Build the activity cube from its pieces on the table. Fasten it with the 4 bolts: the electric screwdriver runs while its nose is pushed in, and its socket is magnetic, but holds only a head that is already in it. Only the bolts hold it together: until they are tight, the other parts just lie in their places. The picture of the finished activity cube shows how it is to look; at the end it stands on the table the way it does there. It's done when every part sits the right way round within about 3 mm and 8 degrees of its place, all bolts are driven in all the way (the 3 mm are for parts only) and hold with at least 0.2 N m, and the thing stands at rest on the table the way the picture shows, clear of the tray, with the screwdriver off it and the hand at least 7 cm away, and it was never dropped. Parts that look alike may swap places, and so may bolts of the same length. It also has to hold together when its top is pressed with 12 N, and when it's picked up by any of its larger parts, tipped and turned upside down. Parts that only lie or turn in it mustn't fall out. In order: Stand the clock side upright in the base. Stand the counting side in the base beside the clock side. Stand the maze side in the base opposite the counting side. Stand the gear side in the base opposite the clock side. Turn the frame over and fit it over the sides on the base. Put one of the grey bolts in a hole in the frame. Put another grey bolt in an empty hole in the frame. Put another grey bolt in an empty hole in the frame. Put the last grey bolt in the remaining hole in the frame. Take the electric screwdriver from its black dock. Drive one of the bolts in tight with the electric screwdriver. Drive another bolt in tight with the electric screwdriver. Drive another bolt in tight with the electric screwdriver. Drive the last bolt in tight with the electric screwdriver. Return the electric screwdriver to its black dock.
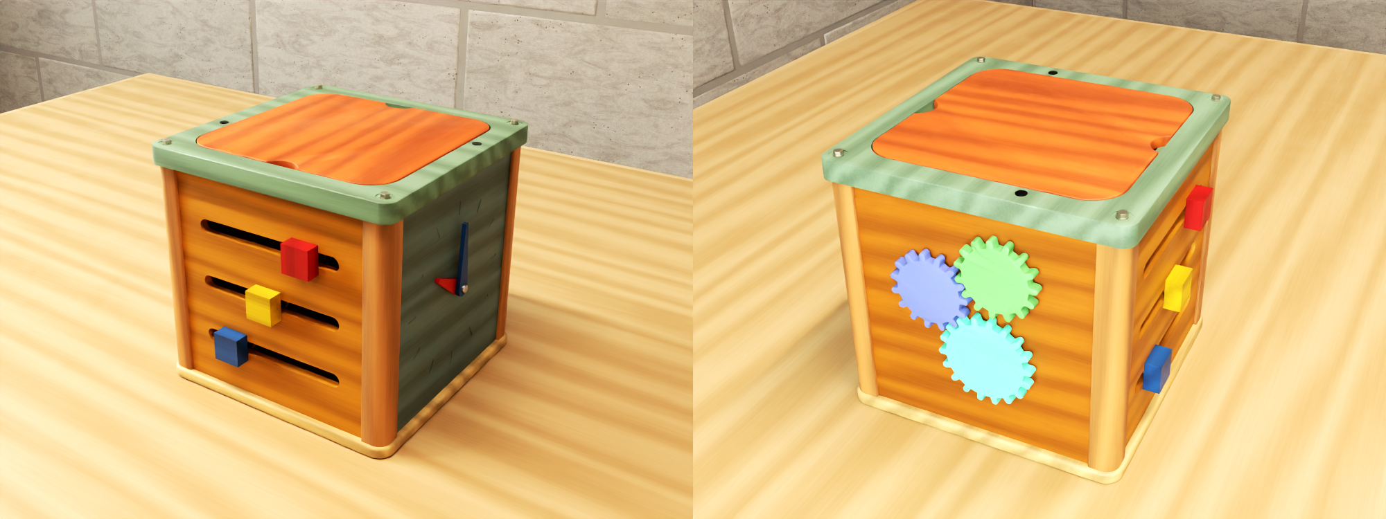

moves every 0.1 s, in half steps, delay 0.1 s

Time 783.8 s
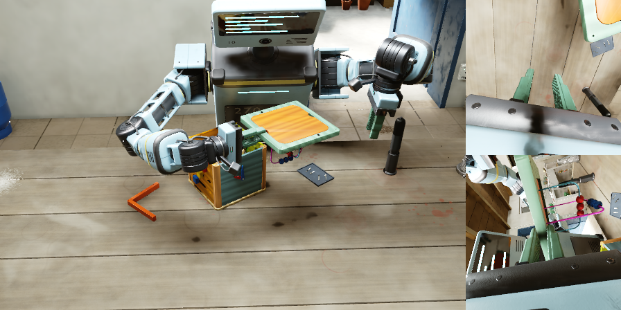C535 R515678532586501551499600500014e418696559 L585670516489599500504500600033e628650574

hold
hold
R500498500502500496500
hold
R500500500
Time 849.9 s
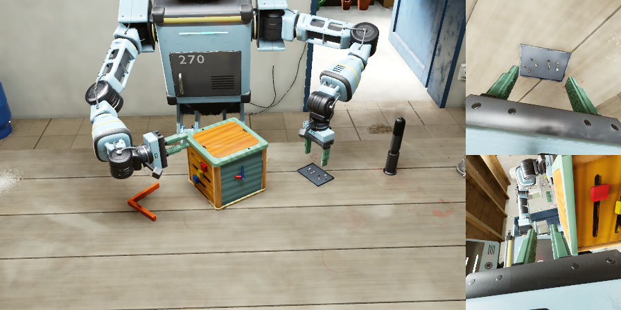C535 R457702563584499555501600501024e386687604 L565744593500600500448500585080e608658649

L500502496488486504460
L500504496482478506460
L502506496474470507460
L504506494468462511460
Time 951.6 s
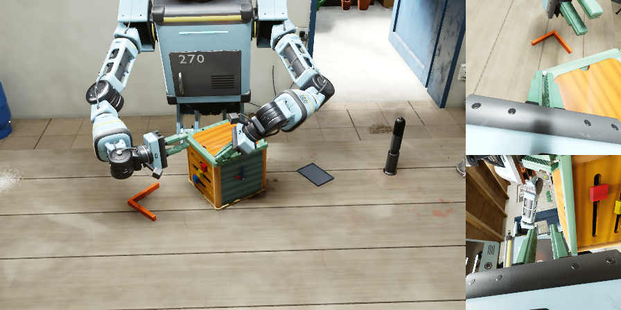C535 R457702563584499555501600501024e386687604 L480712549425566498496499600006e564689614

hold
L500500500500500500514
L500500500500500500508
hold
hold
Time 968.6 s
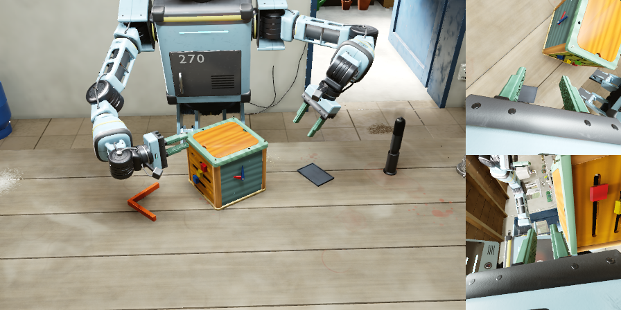C535 R457702563584499555501600501024e387687604 L550698570454589498440471575058e604655641

L597498530512474484500
L597500530512474484500
L597500532512474484500e517486542
Re498502500 L599500532510474484500
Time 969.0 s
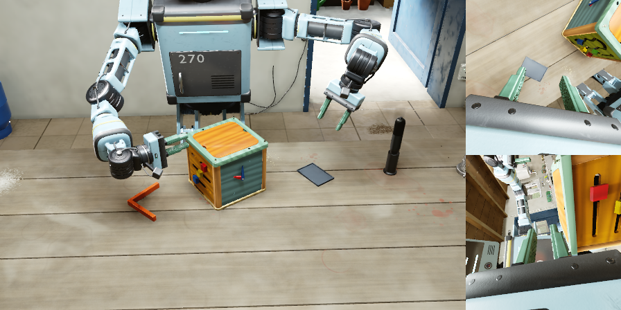C535 R458702563584499555501600501024e386687604 L572698577465594499423472558058e609653651

L599500532508472484500
L601498532508472482500
L601504534508472482500
L599498532506472484500
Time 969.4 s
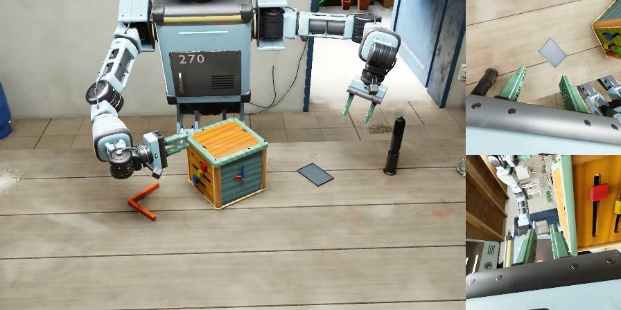C535 R458702563584499555501600501024e386687604 L594698585477597499410479538058e612651661

L599496532506472484500
L597496532504472484500
L599500532504472484500
L595502528504472484500
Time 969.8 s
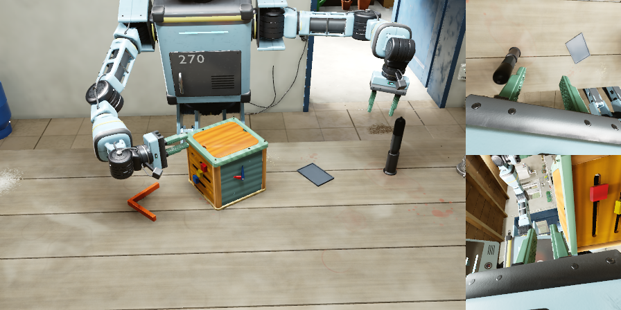C535 R457702563584499555501600501024e386687604 L616697592489599499402489517058e613651668

L585502524502476486500
L569500522500480488500
L548500515500486490500
L528500511502490494500
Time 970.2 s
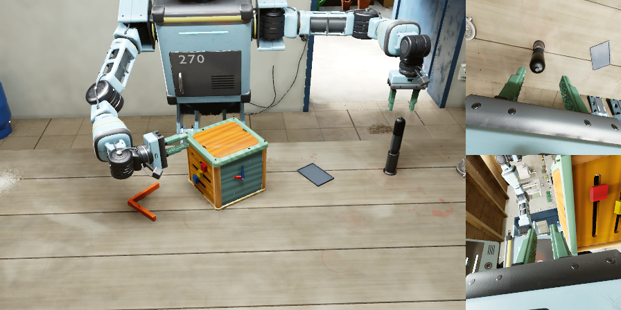C535 R458702563584499555501600501024e386687604 L633697597498600500400498500058e614651671

L514500504
hold
hold
hold
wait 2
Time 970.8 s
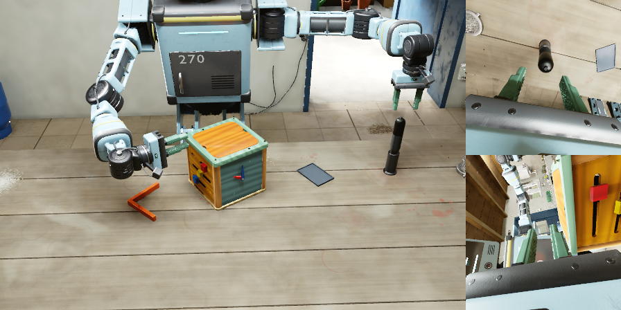C535 R457702563584499555501600501024e386687604 L636698598500600501400500497058e614651671

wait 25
L498502500
L498506500
L498510500
L496518500498502500500
L496528500
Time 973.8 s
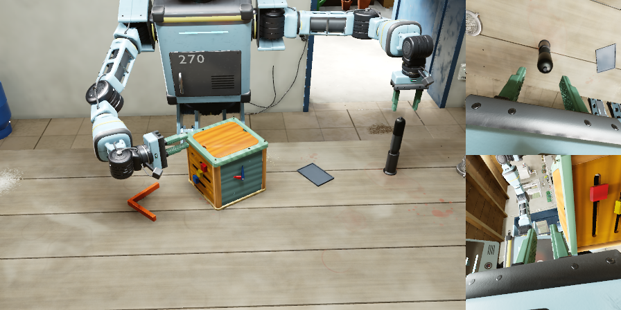C535 R457702563584499555501600501024e386687604 L635699598500600501400500497058e614651671

L496538500
L496548500
L498552500
L498554500
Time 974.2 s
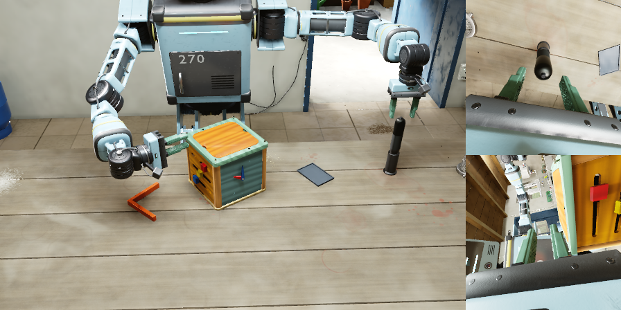C535 R457702563584499555501600501024e386687604 L634707598500600500400500497058e614652672

L498552496
L498548496
L500540498
L500530500
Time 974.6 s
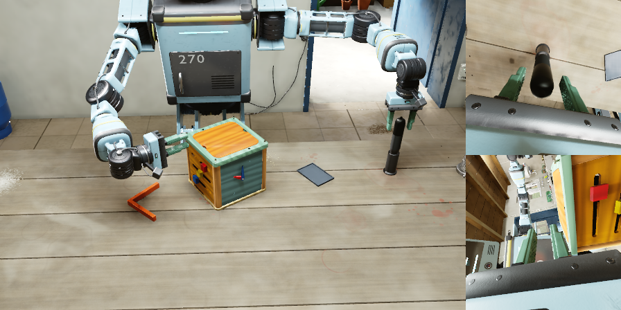C535 R458702563584499555501600501024e386687604 L634718598500600500400500498058e614653671

L500518500
L500510502
L500504500
hold
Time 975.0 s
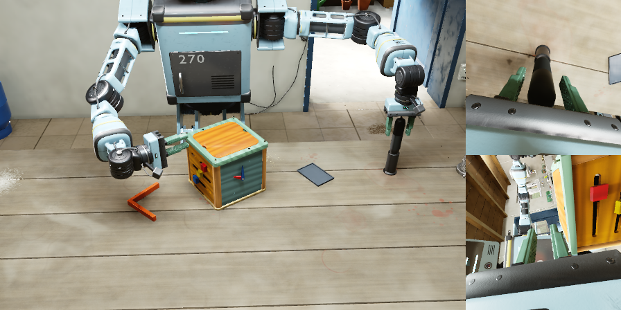C535 R457702563584499555501600501024e386687604 L634723598500600500400500498058e614654671

hold
L500500500500500500460
L500500500500500500460
L500500500500500500460
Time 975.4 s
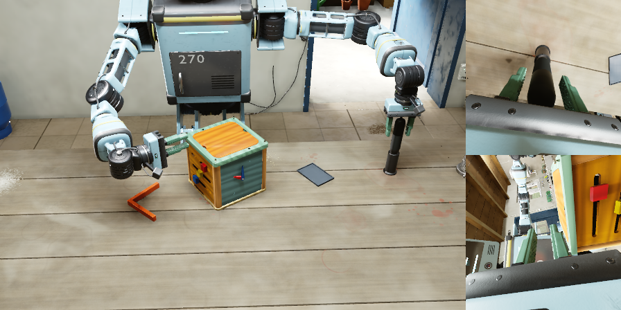C535 R457702563584499555501600501024e386687604 L634723598500600500400500498050e614654671

L500500500500500500460
L498500500500500500490
L496500500500500500490
L498500500500500502490
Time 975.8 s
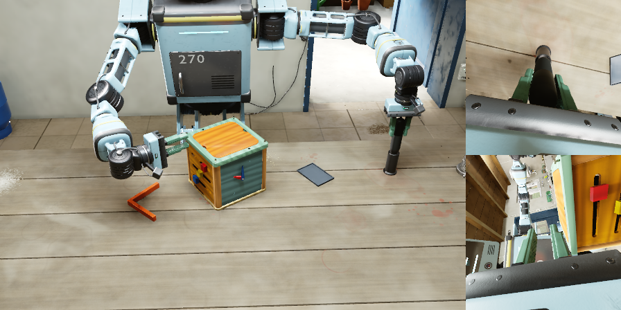C535 R458702563584499555501600501024e386687604 L634723598501600500400501497035e614654671

L498500500500500502500
hold
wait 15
L498496500
L498492500
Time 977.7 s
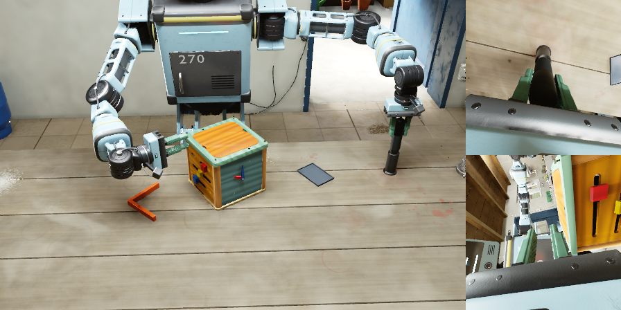C535 R458702563584499555501600501024e386687604 L634723598501600500400501497035e614654671

L498476500
L498458500
L498438500
L498428502
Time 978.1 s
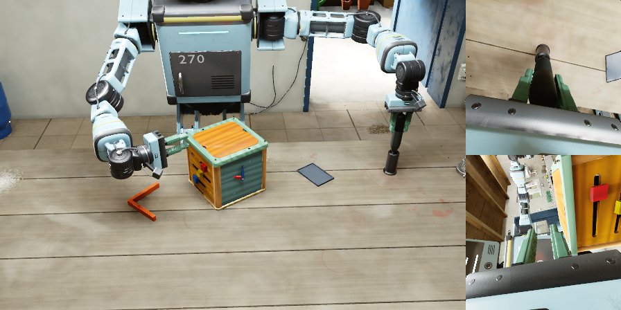C535 R458702563584499555501600501024e386687604 L634717598500600500400500497035e614653671

L494420500
L486418498
L468420491
L448428487
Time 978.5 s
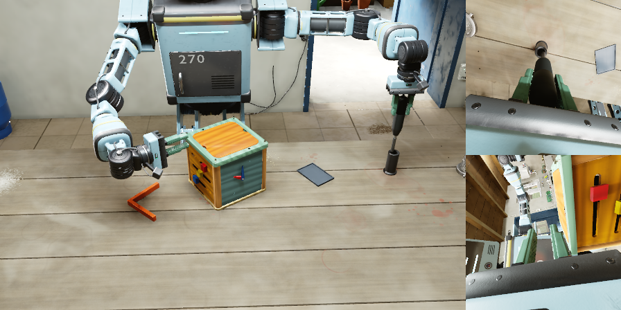C535 R458702563584499555501600501024e386687604 L632700597500600500400500497035e614652672

L430438484
L418446484
L410456484e496490480
Re500500500 L406462482
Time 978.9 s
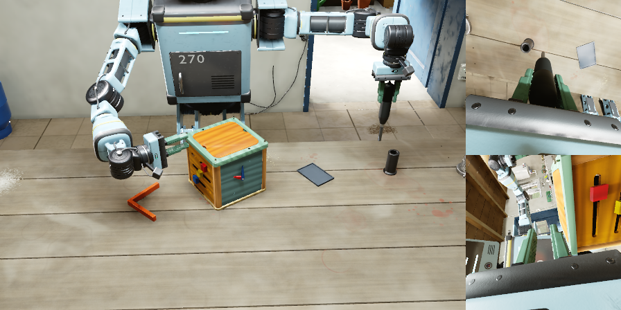C535 R458702563584499555501600501024e386687604 L616687594501600500400501497035e613650670

L402468480e495490468
Re496506500 L398476480
L399470478e491486458
L398480482
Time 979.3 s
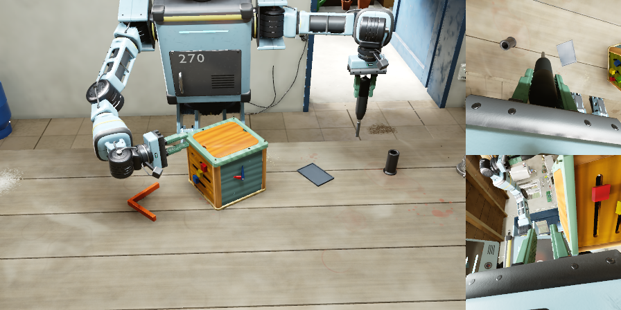C535 R458702562584499555501600501024e387686604 L594681590501600500400501497035e612649663

L400472480
L400476482500500502500
L402476480
L402474480e471482437
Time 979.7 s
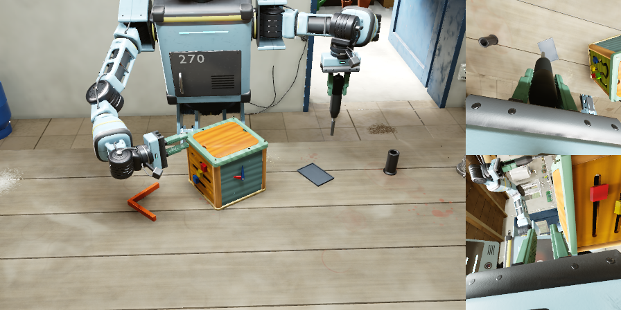C535 R458702563584499555501600501024e386687604 L572676585500600500400500497035e609646651

L404474482
L402472484
L402472482e457466441
Re502498500 L402476482
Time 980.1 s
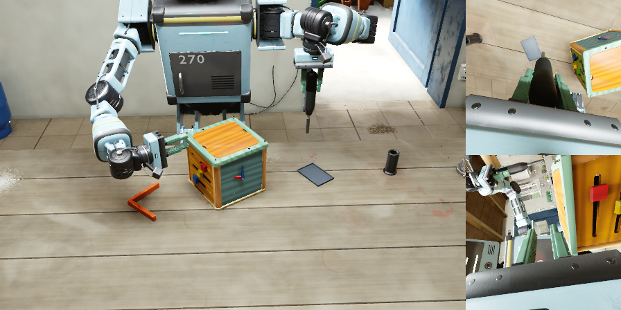C535 R457702562584499555501600501024e386687604 L551671581500600500400500497035e601643637

L402484480e449470441
Re498506500 L402498480
L410494482
L424500486
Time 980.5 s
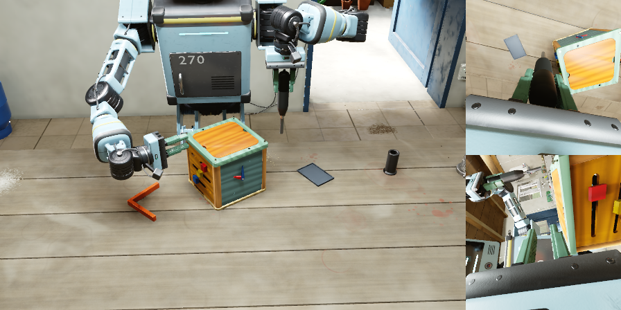C535 R458703563584499555501600501024e386688604 L532669577500600500400500497035e590636623

L446512489502500502500
L466504493
L482500498
hold
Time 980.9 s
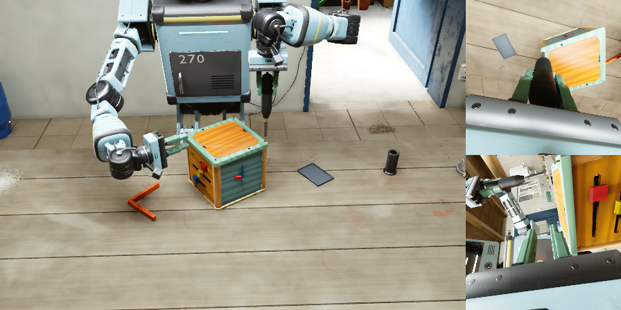C535 R458702562584499555501600501024e386687604 L519670575499600500400499497035e582635616

hold
hold
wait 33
L500502500
L502506498498500498500
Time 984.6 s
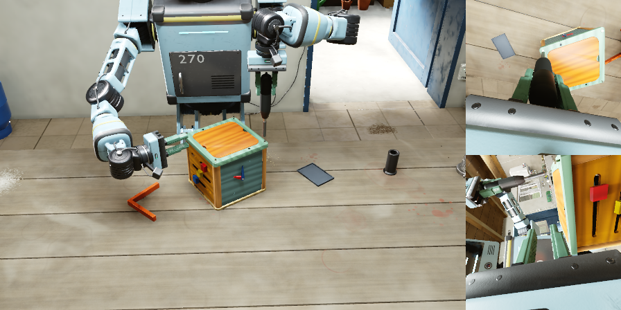C535 R458702563584499555501600501024e386687604 L519670575499600500400499497035e581635616

L502508498
L500506500
L500504500
L500504500
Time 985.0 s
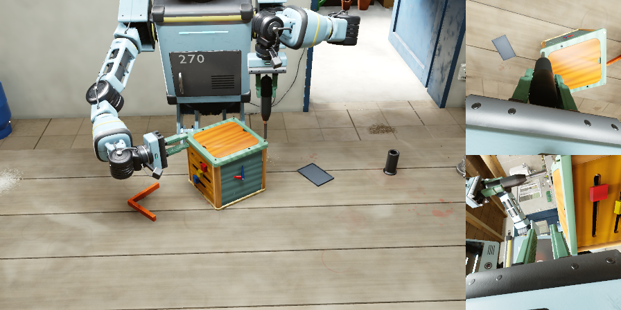C535 R458702562584499555501600501024e386687604 L519672574500600499400500497035e581636616

L498506500
L498506502
L500506502
L500506500
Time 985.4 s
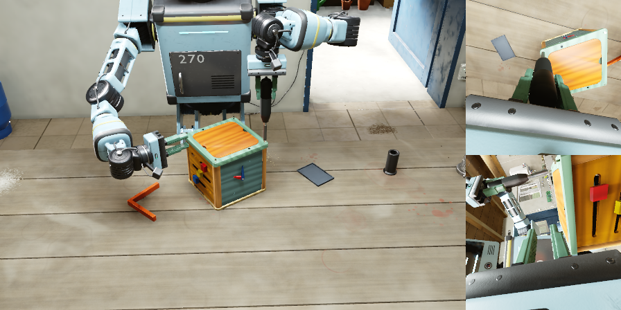C535 R458702562584499555501600501024e386687604 L519673574500600499400500497035e581636616

L500504500
L500508500
L500510500
hold
